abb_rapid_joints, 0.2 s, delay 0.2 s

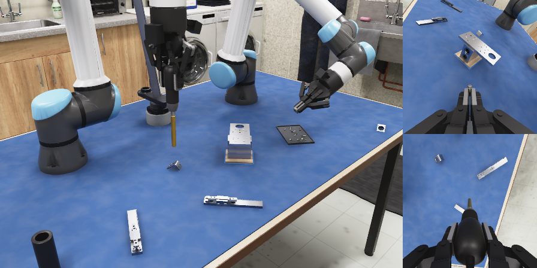R joints -1 -8 96 88 91 -101, 495 -298 355, 0 -1 -100, 99 16 0, 35. L joints -16 13 114 85 48 61, 492 236 141, -29 -78 -56, -93 11 34, 2. Camera 1119 -760 592, -68 59 -44, 67 75 -1
T_ROB_R: MoveAbsJ [-1.1,-7.9,96.2,88.2,90.6,-100.6], vmax, fine, tool0;
T_ROB_R: g_MoveTo 34.8;
T_ROB_L: MoveAbsJ [-15.9,13.1,113.9,85.3,48.2,60.9], vmax, fine, tool0;
T_ROB_L: g_MoveTo 1.7;

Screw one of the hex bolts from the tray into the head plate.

T_ROB_R: MoveAbsJ [10.6,-3.2,90.4,87.2,89.8,-95.8], vmax, fine, tool0;
T_ROB_R: g_MoveTo 24.8;
T_ROB_L: MoveAbsJ [-14.6,21.6,102.7,66.0,48.3,38.8], vmax, fine, tool0;
T_ROB_L: g_MoveTo 0.0;
